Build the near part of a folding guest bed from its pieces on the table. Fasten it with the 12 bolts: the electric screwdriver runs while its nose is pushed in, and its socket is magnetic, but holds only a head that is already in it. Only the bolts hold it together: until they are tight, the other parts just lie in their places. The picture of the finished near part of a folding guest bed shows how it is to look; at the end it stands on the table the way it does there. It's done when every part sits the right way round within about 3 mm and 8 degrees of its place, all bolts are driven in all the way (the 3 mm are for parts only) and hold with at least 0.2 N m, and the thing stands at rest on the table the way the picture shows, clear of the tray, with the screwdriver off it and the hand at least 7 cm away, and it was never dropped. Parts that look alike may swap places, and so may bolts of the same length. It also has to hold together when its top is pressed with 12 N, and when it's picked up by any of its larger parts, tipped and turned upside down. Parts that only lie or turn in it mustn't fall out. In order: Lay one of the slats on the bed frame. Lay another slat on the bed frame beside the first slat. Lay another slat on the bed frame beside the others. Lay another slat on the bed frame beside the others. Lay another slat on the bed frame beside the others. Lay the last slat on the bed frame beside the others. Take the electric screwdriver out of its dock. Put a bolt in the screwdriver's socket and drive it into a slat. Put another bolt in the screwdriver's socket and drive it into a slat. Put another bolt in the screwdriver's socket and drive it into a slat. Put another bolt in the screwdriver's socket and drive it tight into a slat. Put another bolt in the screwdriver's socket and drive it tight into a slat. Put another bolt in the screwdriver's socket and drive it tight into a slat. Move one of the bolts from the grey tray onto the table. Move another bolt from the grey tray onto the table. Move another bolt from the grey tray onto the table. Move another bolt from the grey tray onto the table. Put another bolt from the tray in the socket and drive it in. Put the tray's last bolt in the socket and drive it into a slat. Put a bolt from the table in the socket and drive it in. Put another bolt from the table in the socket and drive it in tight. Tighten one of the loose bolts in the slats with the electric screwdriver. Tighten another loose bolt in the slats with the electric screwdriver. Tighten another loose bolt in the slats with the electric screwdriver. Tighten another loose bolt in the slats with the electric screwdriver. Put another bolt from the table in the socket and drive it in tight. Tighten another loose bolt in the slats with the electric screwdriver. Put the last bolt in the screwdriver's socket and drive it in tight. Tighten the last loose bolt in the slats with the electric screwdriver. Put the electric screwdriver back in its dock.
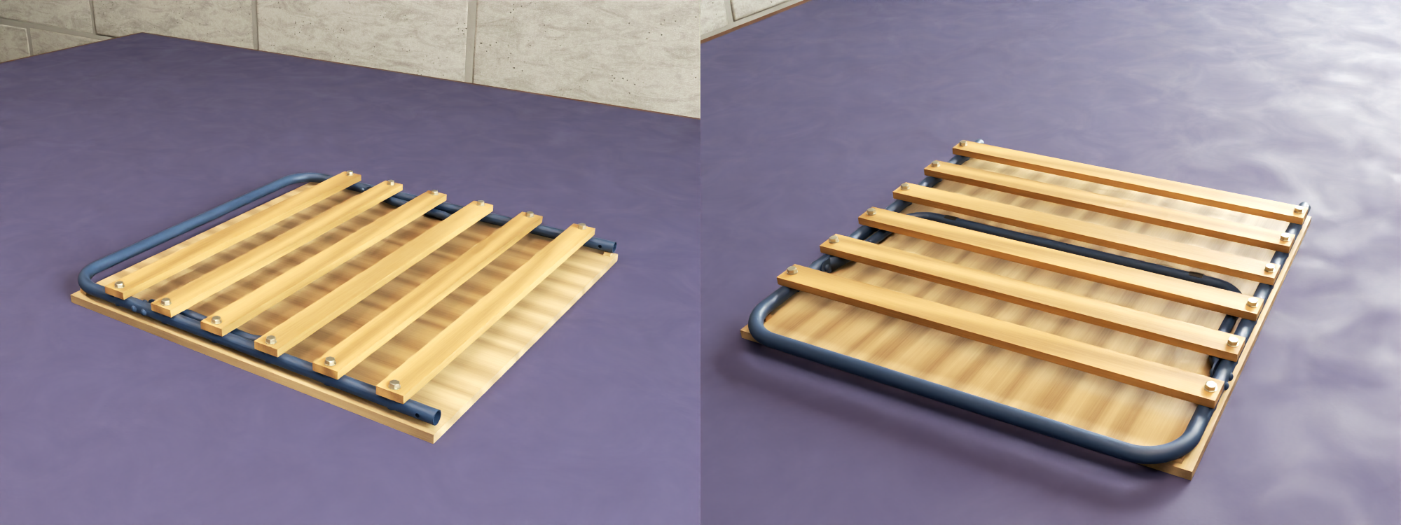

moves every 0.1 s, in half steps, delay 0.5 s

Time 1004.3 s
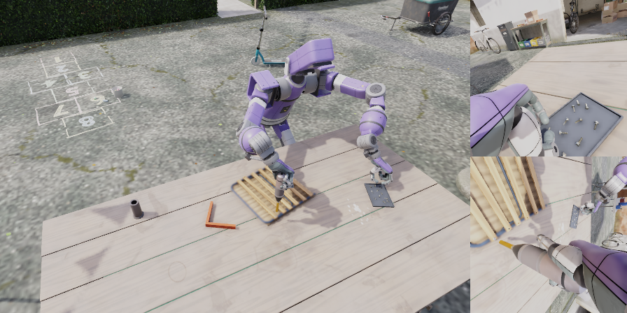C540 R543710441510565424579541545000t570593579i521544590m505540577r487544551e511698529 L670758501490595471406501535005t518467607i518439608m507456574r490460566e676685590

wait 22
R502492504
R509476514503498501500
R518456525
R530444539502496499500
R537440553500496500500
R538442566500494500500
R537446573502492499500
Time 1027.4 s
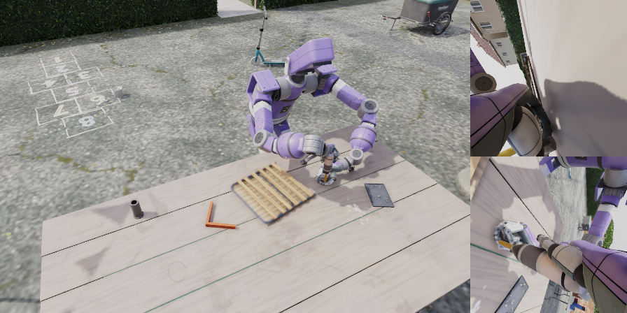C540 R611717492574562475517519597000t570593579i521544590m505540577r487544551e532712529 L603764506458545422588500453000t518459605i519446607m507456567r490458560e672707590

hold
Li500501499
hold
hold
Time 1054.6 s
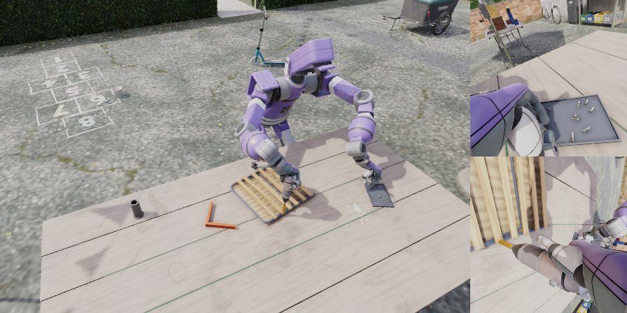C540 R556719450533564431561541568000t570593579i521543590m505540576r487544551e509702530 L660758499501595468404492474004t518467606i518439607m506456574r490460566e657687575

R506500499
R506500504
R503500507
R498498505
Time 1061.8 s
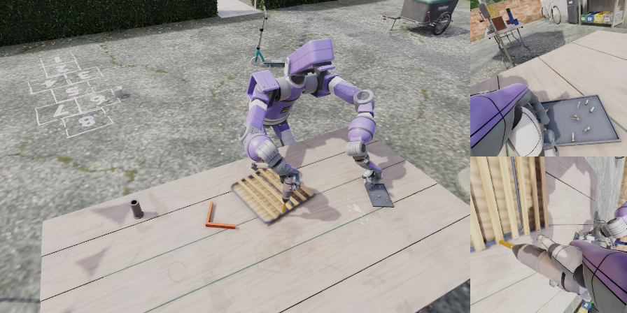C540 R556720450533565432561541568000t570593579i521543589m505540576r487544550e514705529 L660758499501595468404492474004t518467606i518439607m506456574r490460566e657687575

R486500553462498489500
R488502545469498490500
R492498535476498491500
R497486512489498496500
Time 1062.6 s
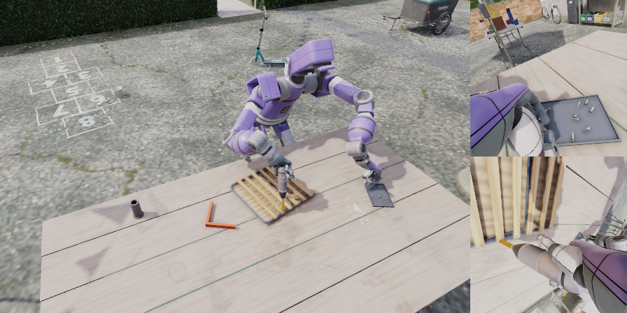C540 R552718465538532413566557550000t570593579i521543589m505540576r487544550e491727548 L660758499501595468404492474004t518467606i518439607m506456574r490460566e657687575

R517474443541500512500
R514484456531500510500
R509492473521502508500
R504496489512502506500
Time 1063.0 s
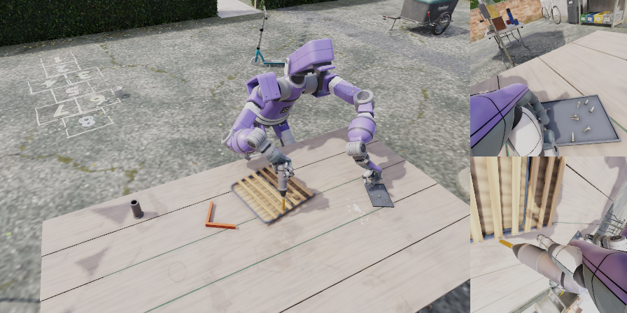C540 R553713461538538416565554554000t570593579i521543589m505540576r487544550e498718539 L660758499501595468404492474004t518467606i518439607m506456574r490460566e657687575

R501498497
hold
hold
hold
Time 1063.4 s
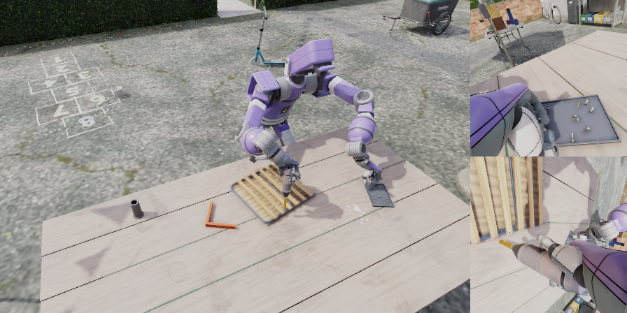C540 R556710450535561429561542567000t570593579i521543589m505540576r487544550e514700528 L660758499501595468404492474004t518467606i518439607m506456574r490460566e657687575

hold
hold
hold
hold
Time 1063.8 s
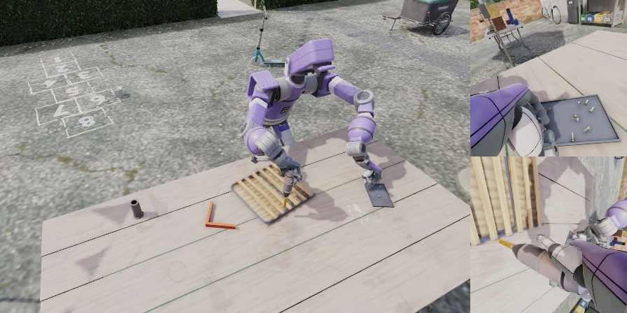C540 R556710449534564431561541568000t570593579i521543589m505540576r487544550e515699528 L660758499501595468404492474004t518467606i518439607m506456574r490460566e657687575

hold
hold
hold
hold
hold
R499498503503500501500
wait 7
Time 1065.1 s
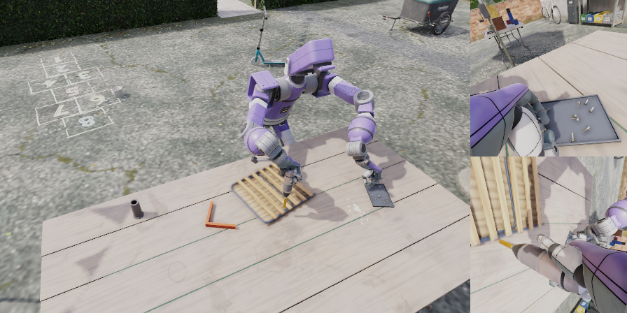C540 R556710449534564431561541568000t570593579i521543589m505540576r487544550e515699528 L660758499501595468404492474004t518467606i518439607m506456574r490460566e657687575

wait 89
L507500506501502497500
L521500512503504492500
L536500520503506488500e526504517
L546500527503510483500
L547500529503510483500
L541500525504508485500
L528498518501506488500
L513500509
hold
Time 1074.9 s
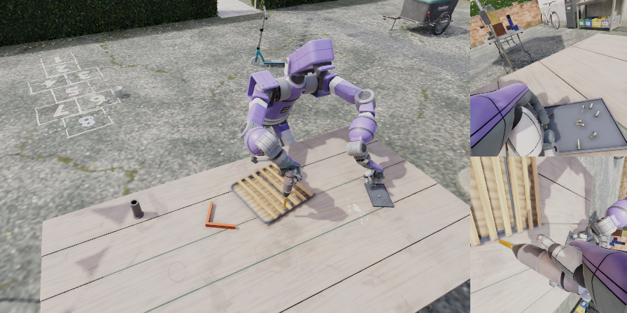C540 R556710449534564431561541568000t570593579i521543589m505540576r487544550e515698528 L665758502506595470402499478004t518467606i518439607m506456574r490460566e662687578

hold
hold
hold
hold
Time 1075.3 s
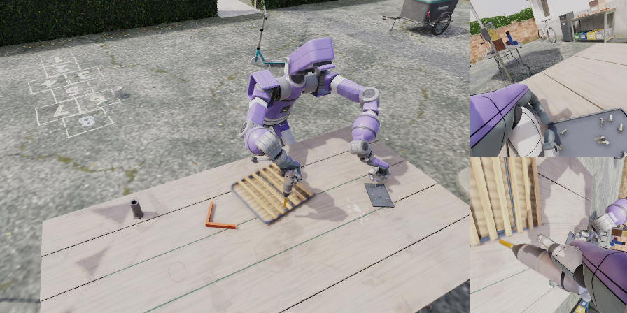C540 R556710449534564431561541568000t570593579i521543589m505540576r487544550e515698528 L673758506514595471402509484004t518467606i518439607m506456574r490460566e666686581

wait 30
L501502497
L502508490502500499500
L503514483
L505518478
L505520478
L503520483500502500500
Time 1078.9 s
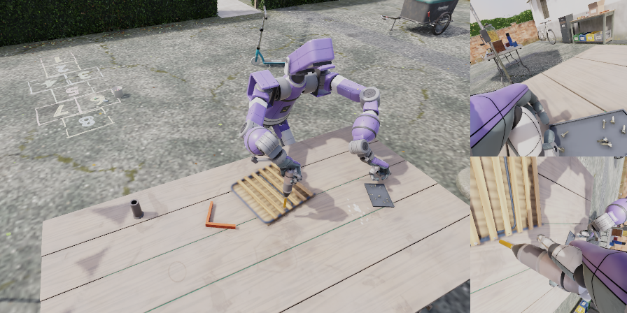C540 R556710449534564431561541568000t570593579i521543589m505540576r487544550e515698528 L673758507514595471402509484004t518467606i518439607m506456574r490460566e666686581

L502518490
L503514496e500522500
L502510499
hold
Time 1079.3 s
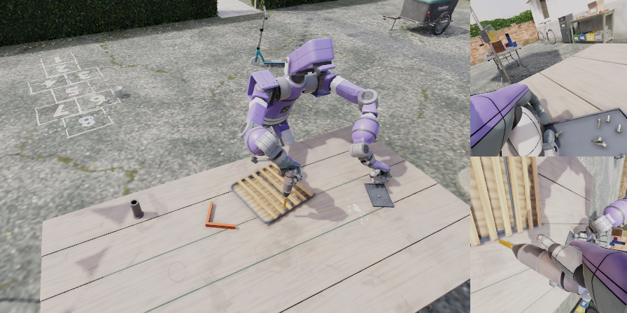C540 R556710449534564431561541568000t570593579i521543589m505540576r487544550e515698528 L674761503514595472402509484004t518467606i518439607m506456574r490460566e662690579

hold
hold
hold
hold
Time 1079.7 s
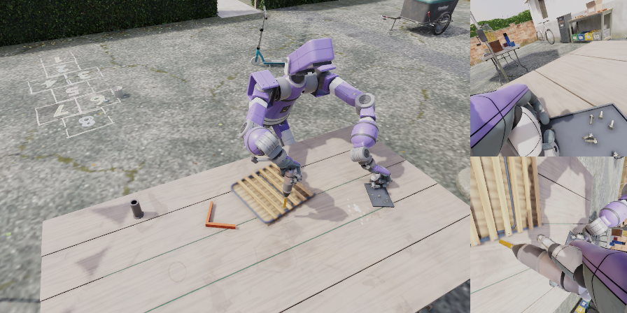C540 R556710449534564431561541568000t570593579i521543589m505540576r487544550e515699528 L674765501513595472402509484004t518467606i518439607m506456574r490460566e661694578

L500502500
hold
L498502501
L499502503
L501502502
L502502499
L500504500
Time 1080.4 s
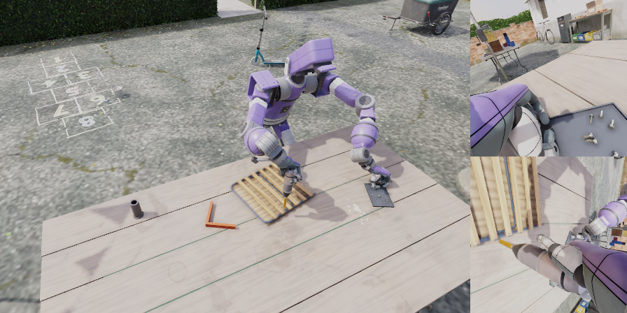C540 R556710449534564431561541568000t570593579i521543589m505540576r487544550e515699528 L674765501514595471402509484004t518467606i518439607m506456574r490460566e661694578

L500500500
Lt499501501
hold
Lt499501501
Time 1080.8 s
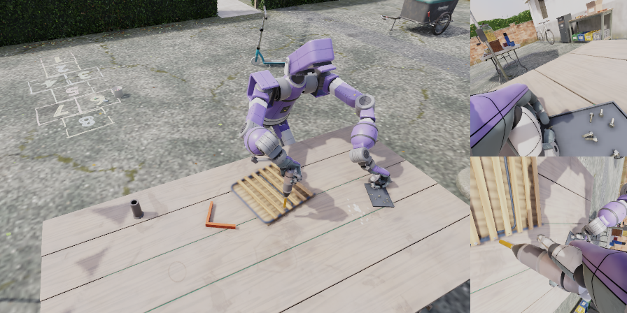C540 R556710449534564431561541568000t570593579i521543589m505540576r487544550e515699528 L674765501514595471402509484004t518467606i518439607m506456574r490460566e661694578

hold
hold
hold
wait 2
L498502501t500501501
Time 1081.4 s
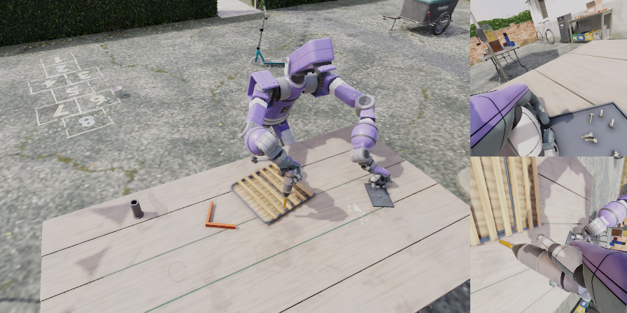C540 R556710449534564431561541568000t570593579i521543589m505540576r487544550e515699528 L674765501514595471402509484004t518466606i518439607m506456574r490460566e661694578

hold
Lt500499501i500502500
L500502500t500499500
Lt500496498i500504498m500500497r500500497
Lt500496498i501504498
Lt500498499i500502499m500500497r500500497
Lt500498500i500501500m500500497r500500497
Li500502500m500500497r500500497
Lt500498500m500500497r500500497
Lt500498500i500502500m500500497r500499497
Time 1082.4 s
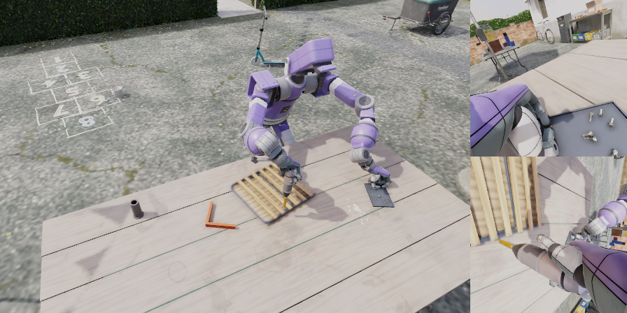C540 R556710449534564431561541568000t570593579i521543589m505540576r487544550e515699528 L674766501513595472402509484000t518463605i519443606m506456572r490460564e661695578

Lt500497500i500502500m500500497
Lm500500497r500499498
Lt500498499i500502499m500500497r500499498
Lt500498499i500503499m500499498
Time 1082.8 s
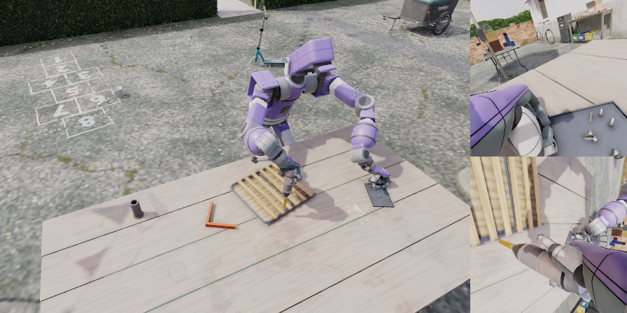C540 R556710449534564431561541568000t570593579i521543589m505540576r487544550e515699528 L674766501514595472402509484000t518461605i519445606m506456568r490460560e661695578

Lr499499499
Lt500497499m500499499
hold
hold
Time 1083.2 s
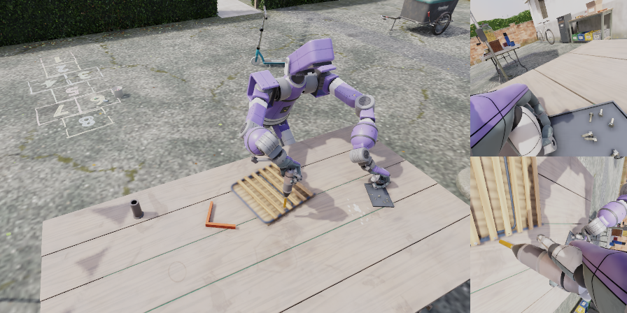C540 R556710449534564431561541568000t570593579i521543589m505540576r487544550e515699528 L674766501514595471402509484000t518459605i519446607m507456564r490458557e661695578

hold
Li500504498
hold
hold
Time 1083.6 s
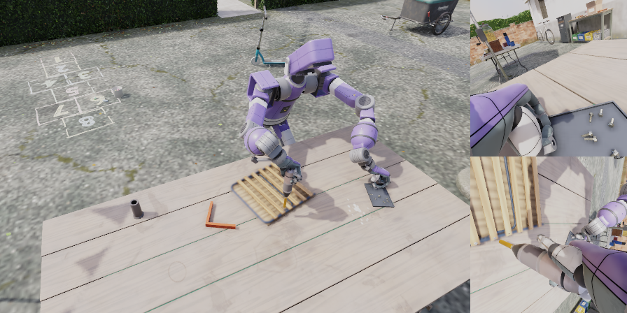C540 R556710449534564431561541568000t570593579i521543589m505540576r487544550e515699528 L674766501514595471402509484000t518459605i519446607m507455563r489457556e661695578

Li501503498
L500498500
L500494500t500498499i500502499m500500501
L500486500m500500502r501500501
L500480500m500501503r501501502
L501474502
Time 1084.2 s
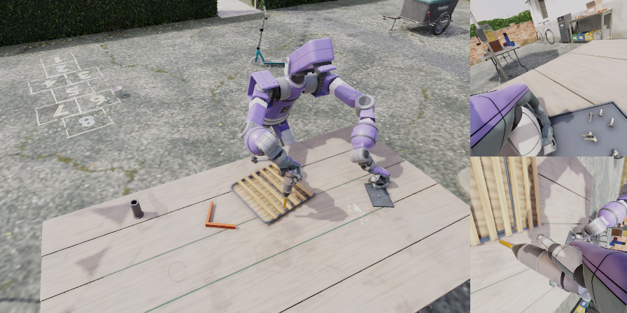C540 R556710449534564431561541568000t570593579i521543589m505540576r487544550e515699528 L674766501514595471402509484000t518459605i519446607m507455562r489457556e661695578

L501466502t500499499m500500502r500501502
L500468500
Lm500500502
Lr500500501
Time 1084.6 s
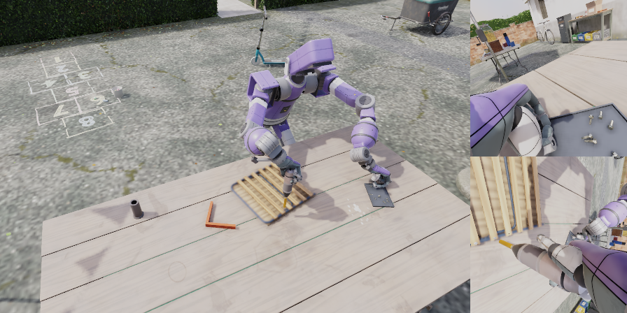C540 R556710449534564431561541568000t570593579i521543589m505540576r487544550e515699528 L674763501514595471402509484000t518459605i519446607m507455564r490458557e662693578

hold
L500500500r500500501
Lt500499500i500501500
hold
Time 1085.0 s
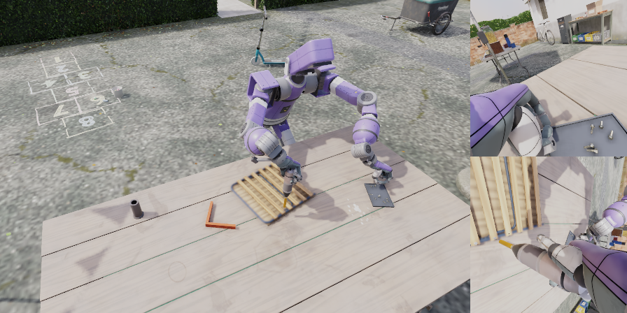C540 R556710449534564431561541568000t570593579i521543589m505540576r487544550e515699528 L674758501514595471402509484000t518460605i519446607m507456566r490459559e663690579

hold
Lt500498499
Li500502499
Lm500500501
hold
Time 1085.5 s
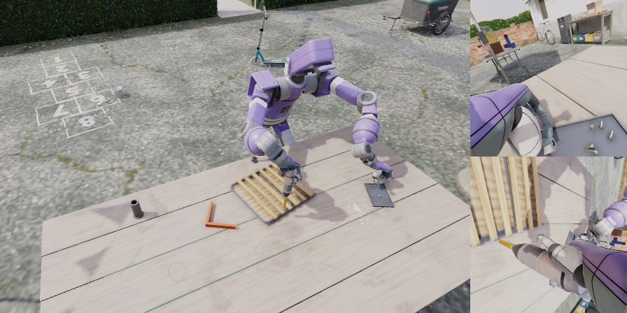C540 R556710449534564431561541568000t570593579i521543589m505540576r487544550e515699528 L674758501514595471402509484000t518460606i519446607m507456567r490459560e663690579

hold
hold
hold
hold
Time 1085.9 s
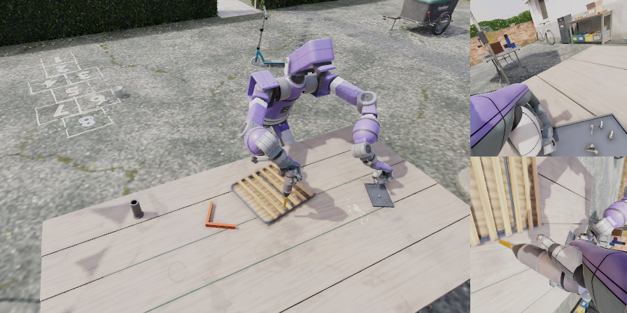C540 R556710449534564431561541568000t570593579i521543589m505540576r487544550e515699528 L674758501514595471402509484000t518459606i519446608m507456568r490459560e663690579

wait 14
R503492507 L496492502500504500500
R510478522502494499500 L486474504504512500500
R521466539503490496500 L476456509509524500500t501498500
R532462553505486496500 L462450514514538502500e522452518
R544466565506482495500 L454454515518548500500
R556472571506476493500e495512503 L445462515521554499500
R563486572507474492500e489510501 L444472518522558496500t500499499e515464517
R570490568509472491500 L445476515522560494500
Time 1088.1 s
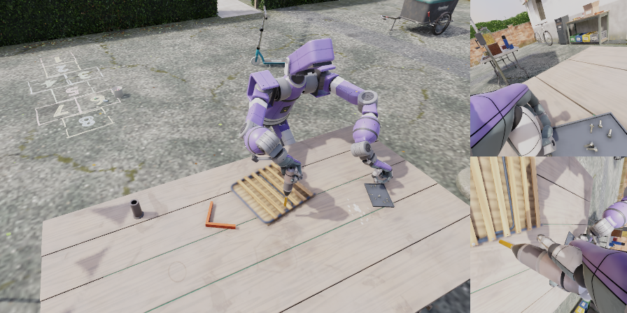C540 R558708452536564432559540570000t570593579i521543589m505540576r487544550e514699528 L672754501512595473401510491000t518459606i519446608m507456568r490459560e665687581

R574492562509472491500 L446478512521558492500
R583502558509470491500e536512496 L446486512522560490500t500498499
R584508551509470491500 L449490513518560487500
R585516544509472491500 L449492513517560485500e498476505
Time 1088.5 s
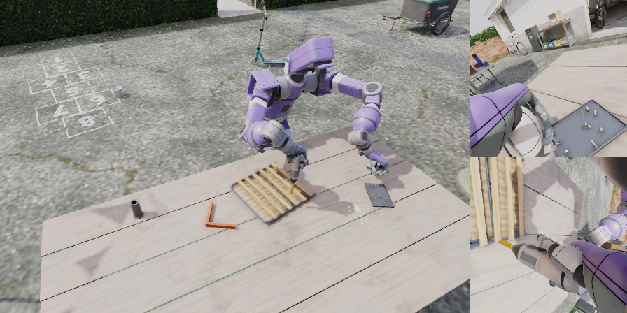C540 R568702466548564440551535578000t570593579i521543589m505540576r487544550e513702529 L662746505505598483404509527000t518459606i519446608m507456568r490459560e669678585

R582524532510474493500 L451496512515558484500
R575536522509478496500 L452496510512558483500
R562540519507482497500 L454500511511558481500
R549542519505488497500 L452498512510560480500e495482503
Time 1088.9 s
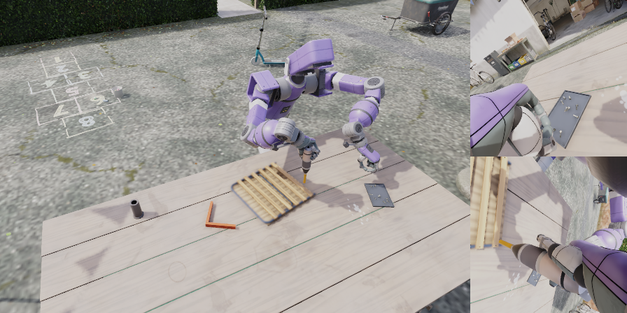C540 R585701479563563455536528589000t570593579i521543589m505540576r487544550e520704528 L651742508508600496426508567000t518459606i519446608m507456568r490459560e670673587

R534536519502494499500 L452498512508560479500
R524528522500498500500 L454500511503560479500
R517518521 L459500511501558479500e500484504
R514518520 L459504513499560479500
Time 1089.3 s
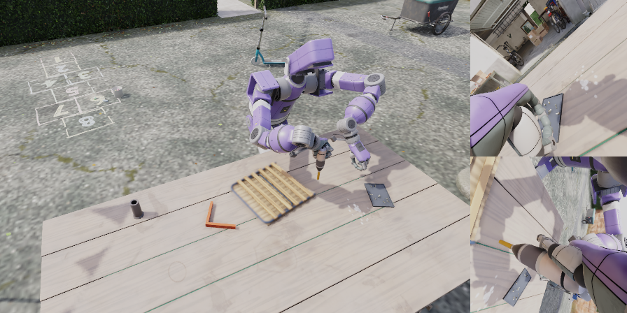C540 R602708486573562471521521596000t570593579i521543589m505540576r487544550e531707527 L641741511520598500462508592000t518459606i519446608m507456568r490459560e670669587

R510512515 L461504512496560478500
R503508507 L464508513495558480500e505496506
L467504509491558482500
L469506508489558481500
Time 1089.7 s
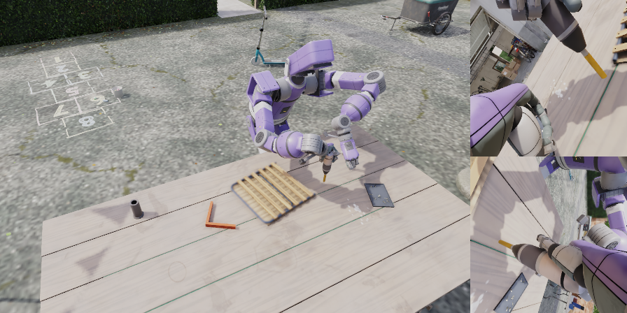C540 R609715490575561474517520597000t570593579i521543589m505540576r487544550e533712529 L631741513534594492506506600000t518459606i519446608m507456568r490459560e669666588

L471510509487560482500
L473510508486560485500e518510514
L475510508484558485500
L477512507481558487500
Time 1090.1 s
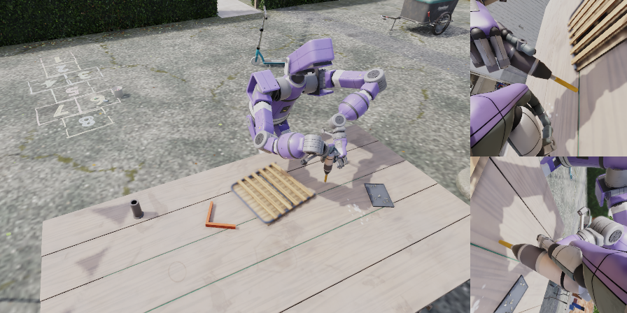C540 R611717493575561474517520597000t570593579i521543589m505540576r487544550e533714530 L624741514541587473548504587000t518459606i519446608m507456568r490459560e670664589

L480514505480558490500
L483514501479560492500
L485514501480560494500
L488518497479560497500
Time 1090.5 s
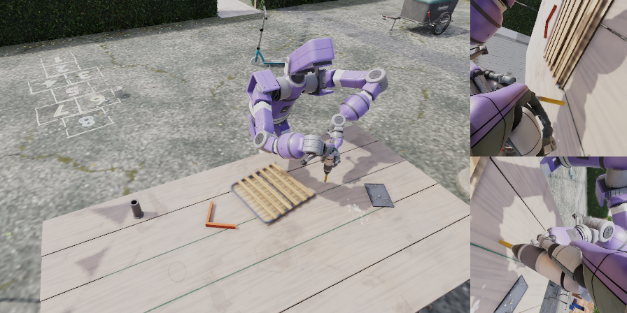C540 R611718493575561474517520597000t570593579i521543589m505540576r487544550e533714530 L617743515534578447582503558000t518459606i519446608m507456568r490459560e674667592

L489522496478558500500
L493530494479558501500
L496538491479554503500
L495544485482546504500
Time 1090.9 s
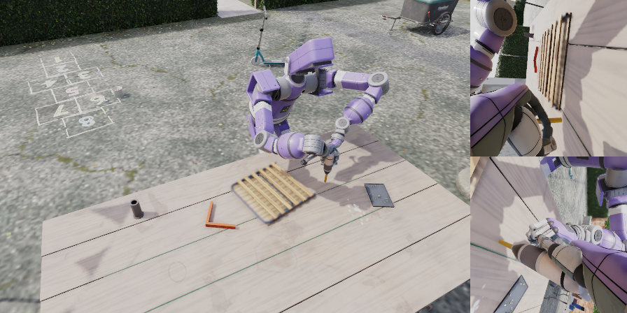C540 R611718493575561474517520597000t570593579i521543589m505540576r487544550e533714530 L612745515512566426599502517000t518459606i519446608m507456568r490459560e680676596

L490546478486536504500
L484542472493522503500
L483536473496510502500
L486526476
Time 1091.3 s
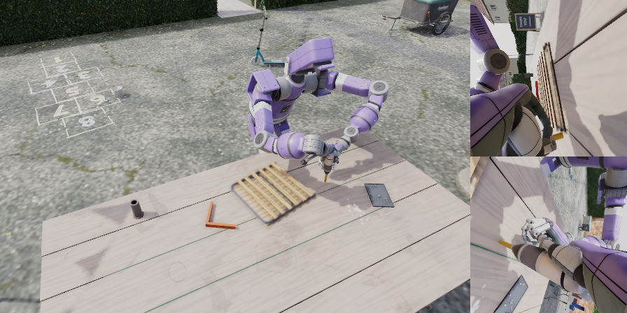C540 R611717493575561474517520597000t570593579i521543589m505540576r487544550e533714530 L608750514478553418597501475000t518459606i519446608m507456568r490459560e682692598

L491522480
L494516487500500500500
L496510495
L499504498
